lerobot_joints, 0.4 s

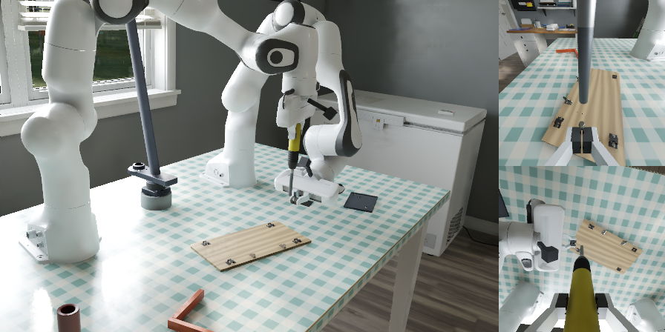R joints 32 10 19 110 -4 60 44, 437 101 309, 1 1 -100, 17 -99 0, 29. L joints -24 25 32 145 88 59 15, 438 134 101, 0 -95 -30, -100 0 1, 2. Camera 1085 -1031 635, -55 78 -31, 81 59 5
{"right_j1.pos": 32.4, "right_j2.pos": 9.6, "right_j3.pos": 19.3, "right_j4.pos": 110.5, "right_j5.pos": -4.2, "right_j6.pos": 60.1, "right_j7.pos": 43.7, "right_grip.pos": 37, "left_j1.pos": -24.1, "left_j2.pos": 24.9, "left_j3.pos": 32.2, "left_j4.pos": 145.4, "left_j5.pos": 88.1, "left_j6.pos": 59.0, "left_j7.pos": 14.5, "left_grip.pos": 2}

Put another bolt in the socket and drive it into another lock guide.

{"right_j1.pos": 32.4, "right_j2.pos": 9.5, "right_j3.pos": 19.3, "right_j4.pos": 110.4, "right_j5.pos": -4.1, "right_j6.pos": 60.3, "right_j7.pos": 43.7, "right_grip.pos": 0, "left_j1.pos": -23.7, "left_j2.pos": 27.0, "left_j3.pos": 32.6, "left_j4.pos": 144.6, "left_j5.pos": 89.4, "left_j6.pos": 59.8, "left_j7.pos": 12.9, "left_grip.pos": 0}
